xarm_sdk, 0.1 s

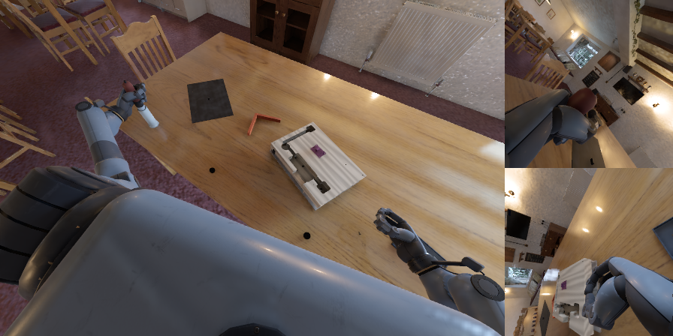R 360 -286 120, 35 94 1, 77 -29 -57, 0, tips 18 39 107, 24 50 109, 6 43 72, -13 41 64. L 531 640 170, 76 -65 -6, -65 -76 -3, 0, tips 38 -59 105, 24 -37 73, 6 -37 74, -12 -34 70. Base. Head 21 62. Camera 112 23 647, 43 17 -89, 36 -93 0
right.set_servo_cartesian([359.8, -286.0, 119.6, -89.5, -55.5, -21.2])
right.set_gripper_position(0)
right.move_thumb(17.6, 39.2, 107.4)
right.move_index(24.2, 50.0, 108.7)
right.move_middle(5.6, 43.5, 72.4)
right.move_ring(-13.2, 40.6, 64.2)
left.set_servo_cartesian([531.1, 640.2, 169.7, -155.0, -86.3, -65.5])
left.set_gripper_position(0)
left.move_thumb(38.0, -58.7, 104.5)
left.move_index(24.0, -37.4, 72.9)
left.move_middle(5.6, -37.4, 73.5)
left.move_ring(-12.4, -33.6, 69.8)
base.move(0.0, 0.0, 0.0)
head.move(21.0, 62.2)

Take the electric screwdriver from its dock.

right.set_servo_cartesian([359.0, -285.6, 120.1, -89.4, -55.6, -21.3])
right.move_thumb(17.8, 39.6, 107.2)
right.move_index(24.2, 49.6, 108.4)
right.move_middle(5.6, 43.5, 71.8)
right.move_ring(-13.2, 40.6, 64.3)
left.set_servo_cartesian([528.0, 643.4, 182.4, -158.5, -85.6, -61.7])
left.move_thumb(36.9, -64.7, 101.8)
left.move_index(25.0, -45.4, 58.9)
left.move_middle(5.6, -40.6, 59.8)
left.move_ring(-13.4, -40.6, 53.8)
